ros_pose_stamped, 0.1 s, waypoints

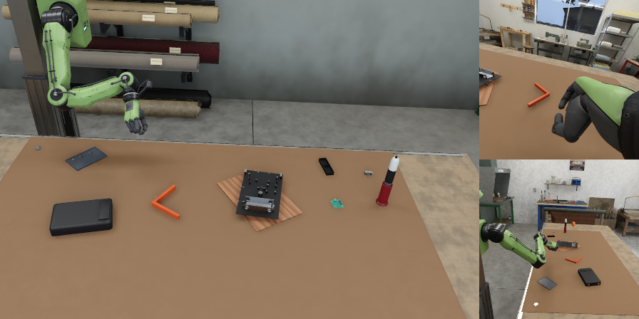R 484 -518 936, 39 -16 -91, -11 -99 13, 3, tips 17 34 107, 18 60 107, 6 44 74, -10 40 66. Base. Camera 864 -2012 1953, 1 80 -60, 100 3 4
pose: {position: {x: 0.4839, y: -0.5178, z: 0.9361}, orientation: {x: 0.976, y: -0.039, z: 0.203, w: 0.074}}
gripper: {position: 0.0032}
thumb: {thumb_x: 0.0170, thumb_y: 0.0338, thumb_z: 0.1068}
index: {index_x: 0.0184, index_y: 0.0603, index_z: 0.1074}
middle: {middle_x: 0.0064, middle_y: 0.0437, middle_z: 0.0739}
ring: {ring_x: -0.0099, ring_y: 0.0399, ring_z: 0.0661}
base: {forward: 0.0000, left: 0.0000, turn_left: 0.000}

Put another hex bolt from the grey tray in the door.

pose: {position: {x: 0.4682, y: -0.5155, z: 0.9218}, orientation: {x: 0.975, y: -0.039, z: 0.204, w: 0.072}}
gripper: {position: 0.0034}
thumb: {thumb_x: 0.0169, thumb_y: 0.0338, thumb_z: 0.1069}
index: {index_x: 0.0184, index_y: 0.0602, index_z: 0.1073}
middle: {middle_x: 0.0063, middle_y: 0.0431, middle_z: 0.0745}
ring: {ring_x: -0.0099, ring_y: 0.0400, ring_z: 0.0656}
base: {forward: 0.0002, left: 0.0000, turn_left: -0.001}
